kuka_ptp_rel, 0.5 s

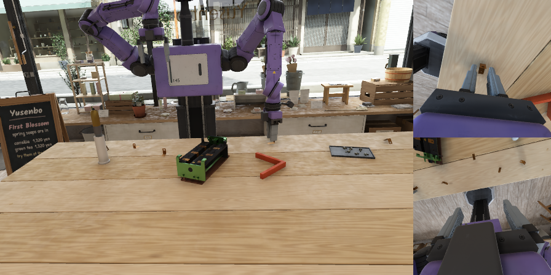R joints 149 38 72 112 101 115 -150, 343 -102 377, -1 0 -100, 0 -100 0, 94. L joints 149 27 -15 125 -33 -26 -60, 372 378 30, 0 0 -100, 97 24 0, 26. Torso joints 680. Base. Camera 1550 196 475, -93 -8 -35, -6 100 -6

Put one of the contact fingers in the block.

L: PTP_REL {A1 -0.09, A2 0.03, A3 0.03, A4 -0.09, A5 0.02, A6 -0.04, A7 0.00}
L: GRIP(19.9)
